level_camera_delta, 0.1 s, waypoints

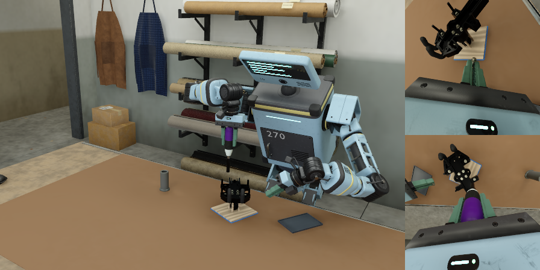R 116 534 1524, -1 100 -2, -95 0 31, 34. L 279 715 1431, -70 65 30, 70 56 44, 4. Base. Camera 822, 0 31 95, 100 -2 0

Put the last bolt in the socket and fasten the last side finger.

R500499500500500500466 L504489506543473503496 B500500500
